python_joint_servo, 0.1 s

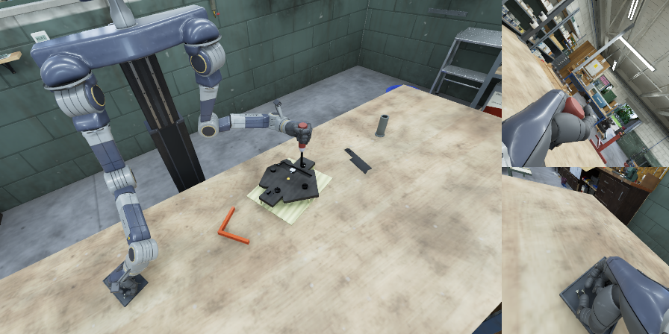R joints 22 16 -23 60 -31 -91 142, 409 -383 -1, 21 -21 -95, -68 -73 1, 3, tips 18 34 106, 18 61 108, 6 44 74, -10 40 66, -21 39 59. L joints 32 -11 34 88 110 -67 -17, 374 409 261, 82 -57 9, -56 -82 -11, 0, tips 37 -65 101, 19 -34 73, 6 -33 72, -9 -29 67, -20 -28 66. Torso joints 684. Base. Camera 941 -76 829, -67 30 -68, 50 86 -12
right.servo_j([0.384, 0.281, -0.407, 1.040, -0.549, -1.592, 2.483])
right.gripper.move(0.003)
right.move_thumb(0.018, 0.034, 0.106)
right.move_index(0.018, 0.061, 0.108)
right.move_middle(0.006, 0.044, 0.074)
right.move_ring(-0.010, 0.040, 0.066)
right.move_little(-0.021, 0.039, 0.059)
left.servo_j([0.557, -0.192, 0.595, 1.539, 1.922, -1.166, -0.302])
left.gripper.move(0.000)
left.move_thumb(0.037, -0.065, 0.101)
left.move_index(0.019, -0.034, 0.073)
left.move_middle(0.006, -0.033, 0.072)
left.move_ring(-0.009, -0.029, 0.067)
left.move_little(-0.020, -0.028, 0.066)
torso.move(0.684)
base.move(0.000, 0.000, 0.000)

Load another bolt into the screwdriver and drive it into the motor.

right.servo_j([0.381, 0.285, -0.408, 1.025, -0.549, -1.591, 2.488])
right.gripper.move(0.000)
right.move_thumb(0.018, 0.038, 0.107)
right.move_index(0.019, 0.056, 0.108)
right.move_ring(-0.010, 0.040, 0.065)
left.servo_j([0.559, -0.187, 0.593, 1.514, 1.937, -1.173, -0.317])
left.gripper.move(0.001)
left.move_thumb(0.034, -0.072, 0.098)
left.move_index(0.022, -0.042, 0.054)
left.move_middle(0.005, -0.044, 0.054)
left.move_ring(-0.011, -0.043, 0.054)
left.move_little(-0.022, -0.039, 0.047)
